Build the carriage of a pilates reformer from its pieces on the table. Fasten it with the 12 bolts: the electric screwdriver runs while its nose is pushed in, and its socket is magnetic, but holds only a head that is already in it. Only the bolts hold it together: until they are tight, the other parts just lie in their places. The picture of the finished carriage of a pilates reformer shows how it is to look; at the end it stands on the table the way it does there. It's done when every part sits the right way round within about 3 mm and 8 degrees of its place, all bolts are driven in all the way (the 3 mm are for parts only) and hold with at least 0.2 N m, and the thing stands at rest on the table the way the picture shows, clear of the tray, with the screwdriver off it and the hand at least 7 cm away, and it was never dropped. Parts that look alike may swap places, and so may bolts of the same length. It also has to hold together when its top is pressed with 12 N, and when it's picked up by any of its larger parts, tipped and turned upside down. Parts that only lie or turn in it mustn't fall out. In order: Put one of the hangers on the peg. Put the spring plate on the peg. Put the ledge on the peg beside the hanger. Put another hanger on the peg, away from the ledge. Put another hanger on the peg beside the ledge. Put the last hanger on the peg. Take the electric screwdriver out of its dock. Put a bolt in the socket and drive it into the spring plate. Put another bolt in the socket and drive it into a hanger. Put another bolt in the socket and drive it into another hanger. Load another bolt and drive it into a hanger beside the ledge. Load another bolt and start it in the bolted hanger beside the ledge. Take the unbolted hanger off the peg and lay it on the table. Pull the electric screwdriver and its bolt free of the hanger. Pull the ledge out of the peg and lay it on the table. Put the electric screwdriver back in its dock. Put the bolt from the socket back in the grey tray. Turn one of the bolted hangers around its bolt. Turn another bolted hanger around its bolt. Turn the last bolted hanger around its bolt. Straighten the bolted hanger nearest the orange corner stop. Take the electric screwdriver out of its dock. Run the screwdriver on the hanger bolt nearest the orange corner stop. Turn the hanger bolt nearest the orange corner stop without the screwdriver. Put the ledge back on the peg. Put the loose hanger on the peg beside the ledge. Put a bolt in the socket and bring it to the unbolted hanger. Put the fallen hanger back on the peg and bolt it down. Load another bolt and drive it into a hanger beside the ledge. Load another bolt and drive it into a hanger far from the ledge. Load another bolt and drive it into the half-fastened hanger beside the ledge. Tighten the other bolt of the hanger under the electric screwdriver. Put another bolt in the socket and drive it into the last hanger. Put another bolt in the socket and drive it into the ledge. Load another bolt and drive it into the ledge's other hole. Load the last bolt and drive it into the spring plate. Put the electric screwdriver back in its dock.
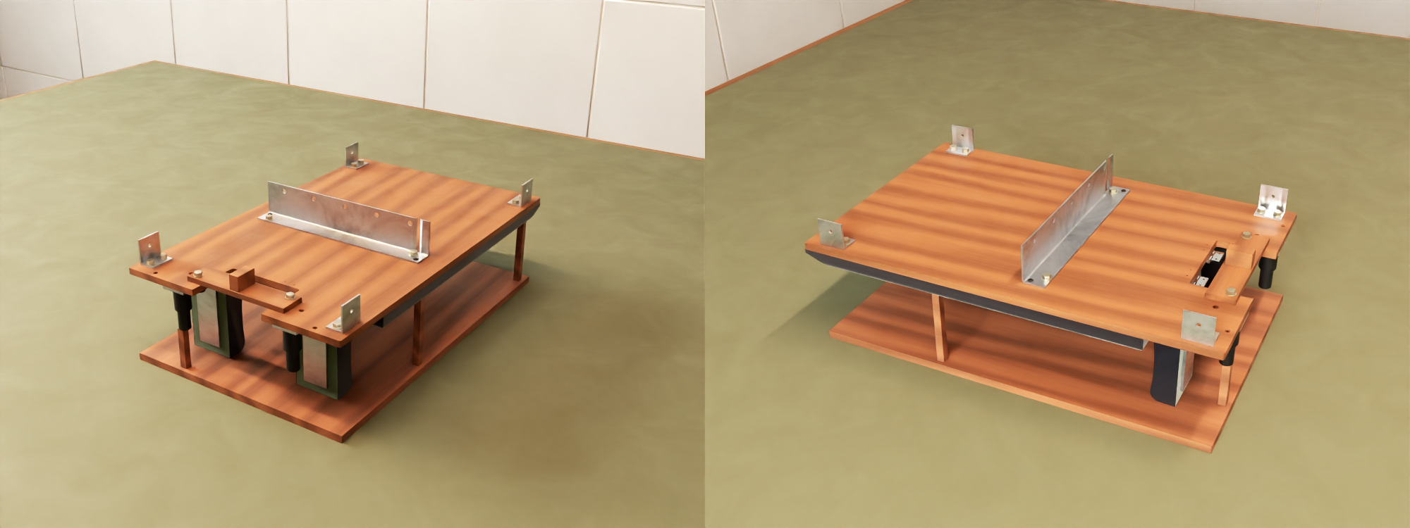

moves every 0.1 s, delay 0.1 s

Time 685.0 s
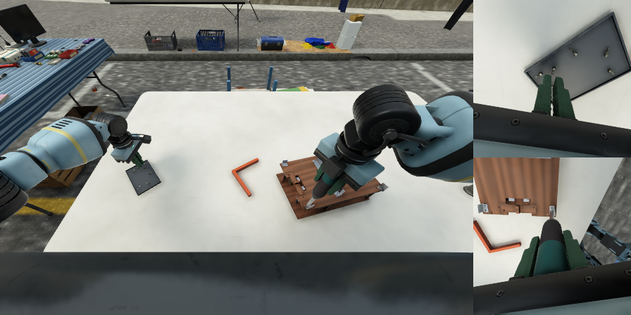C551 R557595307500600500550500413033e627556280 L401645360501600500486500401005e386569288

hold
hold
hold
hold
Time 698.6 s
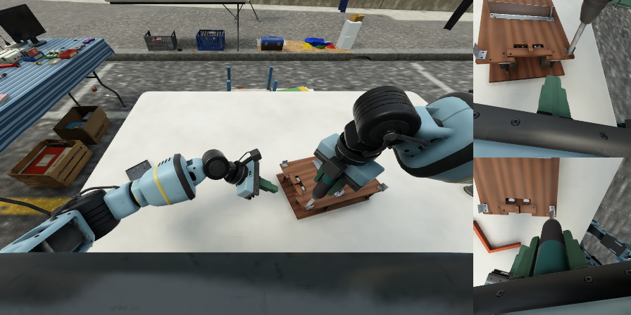C551 R557596307500600500550500413033e627556279 L538622317586551491490500400000e421596289

L538503490500499495500
L531507493
L520507497500500499500
L511505498
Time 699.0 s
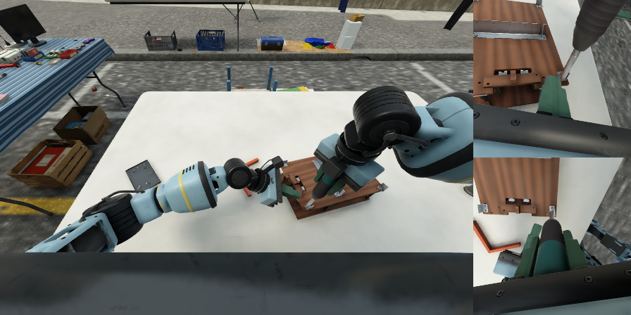C551 R557596307499600500550501413033e627556279 L552624314588547492491500400000e432600288

L504503499
L502501500
L501501500
hold
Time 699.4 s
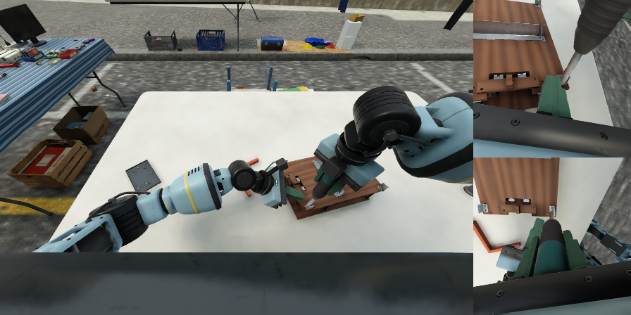C551 R557596307500600500550500413033e627556279 L553625313588547492491500400000e434600288

L500500500
hold
hold
hold
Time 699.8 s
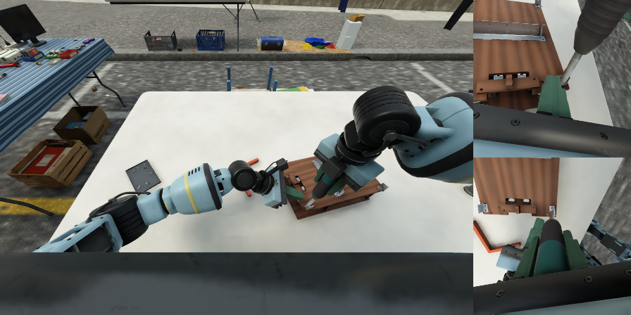C551 R557596307500600500550500413033e627556279 L553625313588547492491500400000e434600288

hold
hold
hold
hold
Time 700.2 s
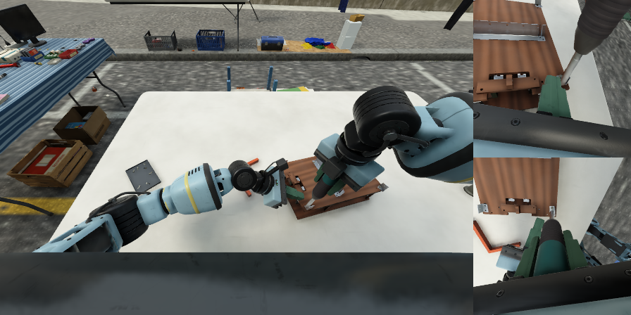C551 R557596307500600500550500413033e627556279 L553625313588547492491500400000e434600288

hold
hold
hold
hold
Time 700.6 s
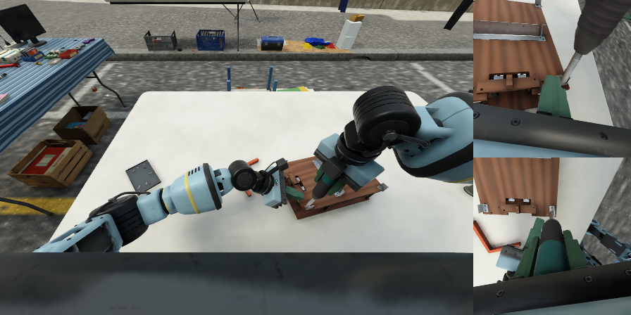C551 R557596307500600500550500413033e627556279 L553625313588547492491500400000e434600288

hold
hold
hold
hold
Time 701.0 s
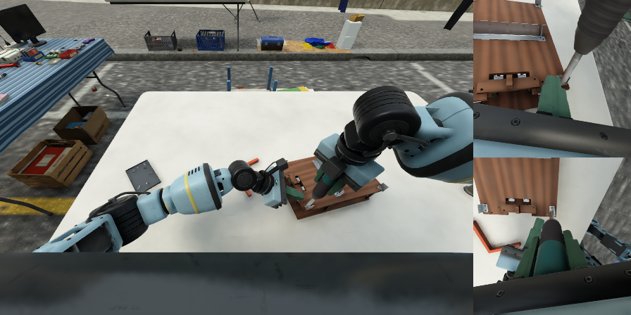C551 R557596307500600500550500413033e627556279 L553625313588547492491500400000e434600288

hold
hold
hold
hold
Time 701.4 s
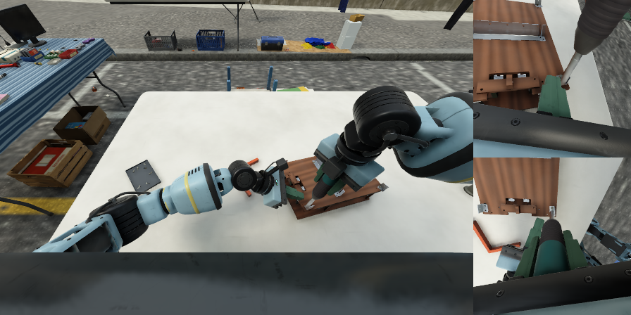C551 R557596307500600500550500413033e627556279 L553625313588547492491500400000e434600288

hold
hold
hold
hold
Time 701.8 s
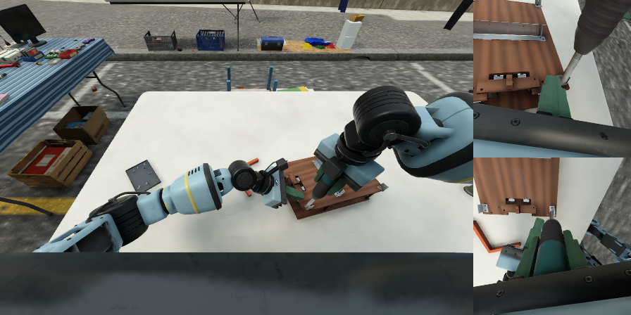C551 R557596307500600500550500413033e627556279 L553625313588547492491500400000e434600288

hold
hold
hold
hold
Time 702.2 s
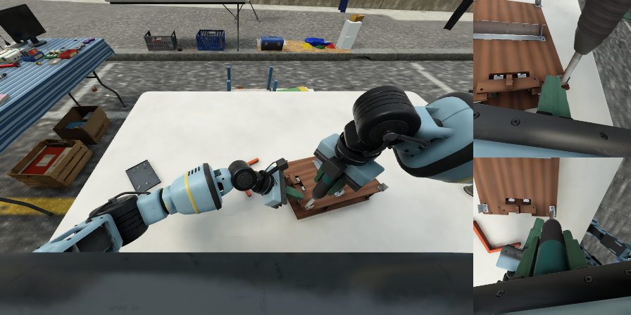C551 R557596307500600500550500413033e627556279 L553625313588547492491500400000e434600288

hold
hold
hold
hold
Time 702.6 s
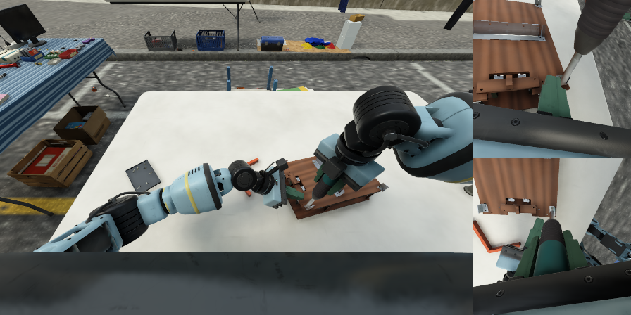C551 R557596307500600500550500413033e627556279 L553625313588547492491500400000e434600288

hold
hold
hold
hold
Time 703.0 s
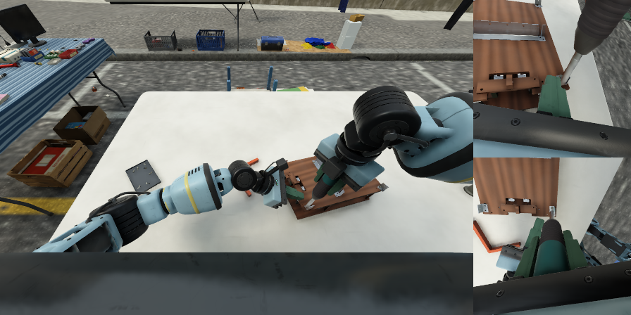C551 R557596307500600500550500413033e627556279 L553625313588547492491500400000e434600288

hold
hold
hold
hold
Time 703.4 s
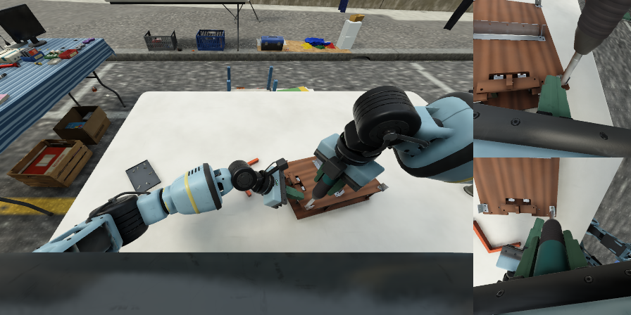C551 R557596307500600500550500413033e627556279 L553625313588547492491500400000e434600288

hold
hold
hold
hold
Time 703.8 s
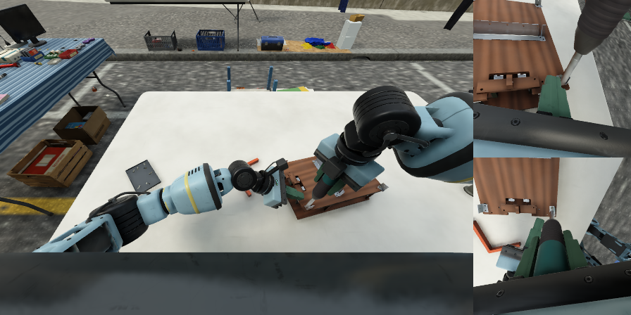C551 R557596307500600500550500413033e627556279 L553625313588547492491500400000e434600288

hold
hold
hold
L501501500
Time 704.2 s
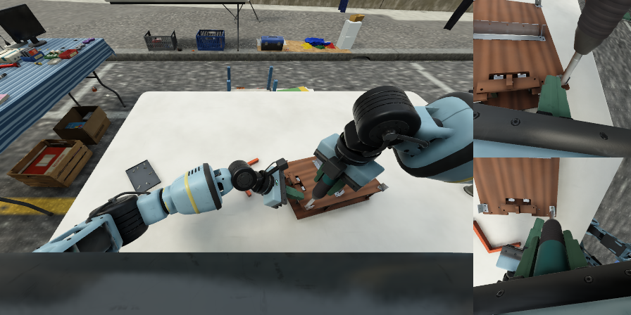C551 R557596307500600500550500413033e627556279 L553625313588547492491500400000e434600288

L502502500
L503503500
L504503499
L504503499
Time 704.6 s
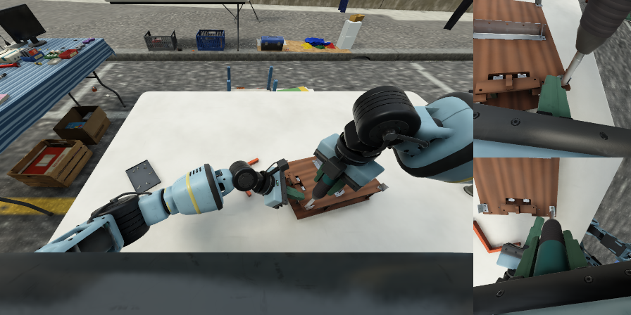C551 R557596307500600500550500413033e627556279 L555626313588547492491500400000e435600288

L504504499
L503505500
L503505500
L502504500
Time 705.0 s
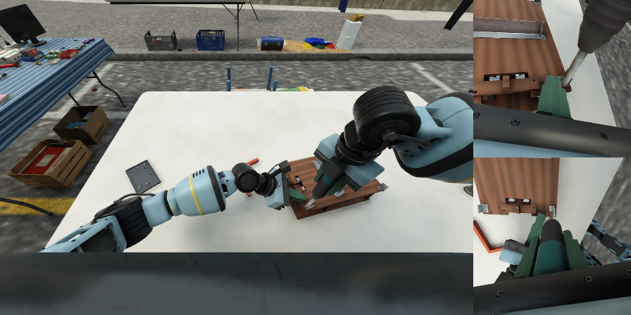C551 R557596307500600500550500413033e627556279 L556628313588547492491500400000e437601287

L501503500
L500502500
L500501500
L500501500
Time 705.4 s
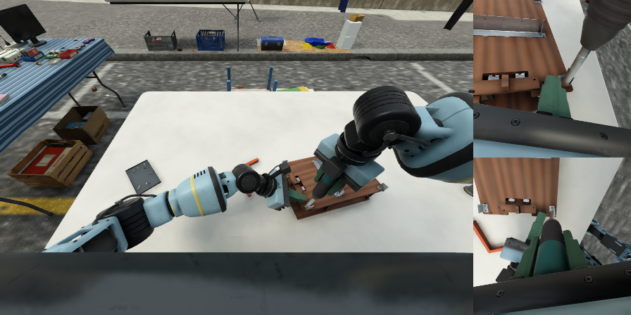C551 R557596307500600500550500413033e627556279 L556629313588547492491500400000e437601287

hold
L500501500
hold
L500501500
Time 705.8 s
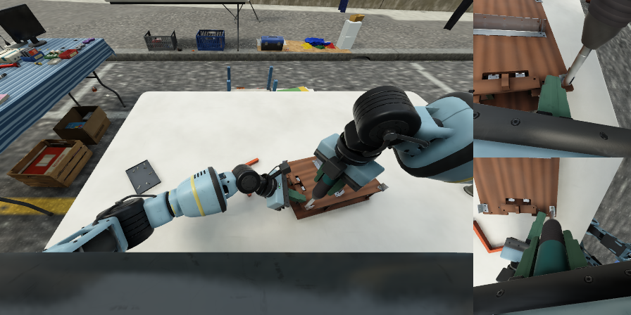C551 R557596307500600500550500413033e627556279 L556629313588547492491500400000e437602287

L500501500
L500502500
hold
R500499500501500500500 L500500500
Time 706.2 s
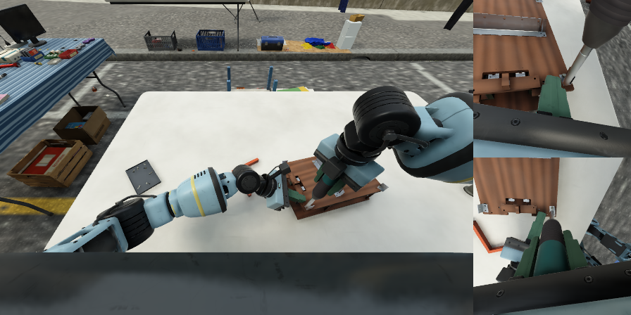C551 R557596307500600500550500413033e627557279 L556629313588547492491500400000e437602287

hold
hold
hold
hold
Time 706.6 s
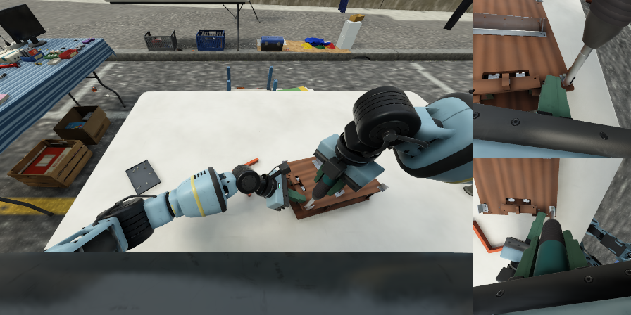C551 R557596307500600500550500413033e627557279 L556629313588547492491500400000e437602287

hold
hold
hold
hold
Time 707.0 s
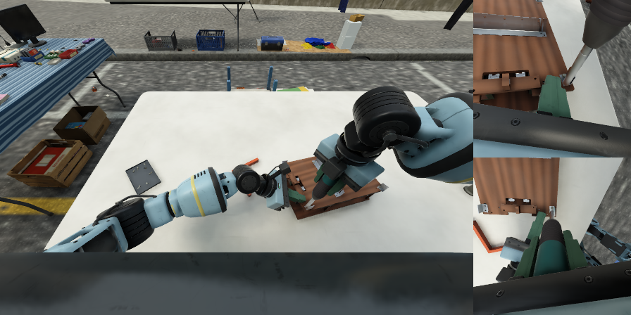C551 R557596307500600500550500413033e627556279 L556629313588547492491500400000e437602287

hold
hold
hold
hold
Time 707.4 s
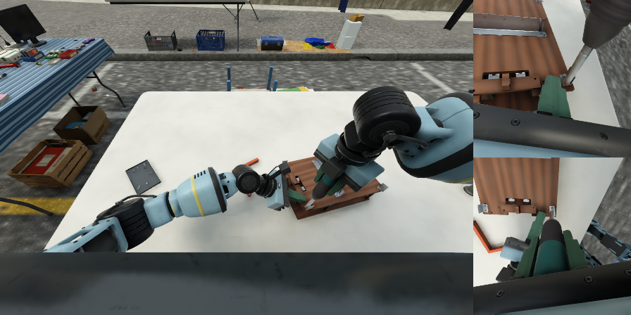C551 R557596307500600500550500413033e627556279 L556629313588547492491500400000e437602287

hold
hold
hold
hold
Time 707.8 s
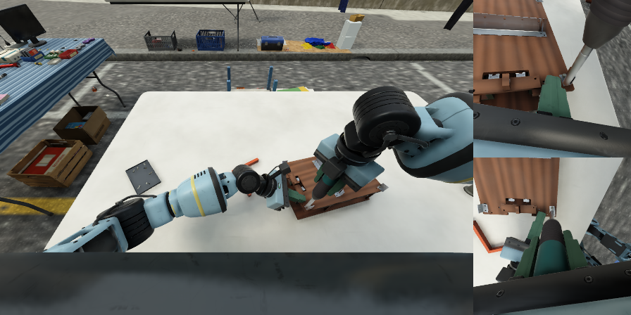C551 R557596307500600500550500413033e627556279 L556629313588547492491500400000e437602287

hold
hold
hold
hold
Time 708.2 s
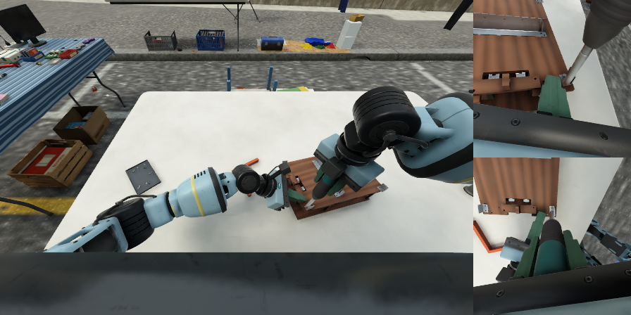C551 R557596307500600500550500413033e627556279 L556629313588547492491500400000e437602287

hold
hold
hold
hold
